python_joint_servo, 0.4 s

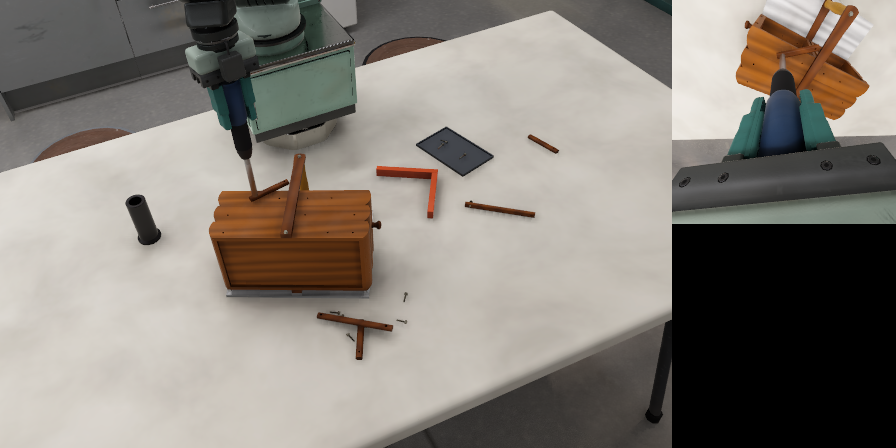R joints 22 12 -4 118 6 44 -40, 373 -197 330, 13 1 -99, -16 99 -1, 34. Camera 1240 -337 920, -67 22 -70, 39 92 -8
arm.servo_j([0.389, 0.203, -0.074, 2.066, 0.112, 0.762, -0.704])
arm.gripper.move(0.034)

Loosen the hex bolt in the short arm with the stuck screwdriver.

arm.servo_j([0.391, 0.205, -0.074, 2.064, 0.116, 0.766, -0.707])
arm.gripper.move(0.000)
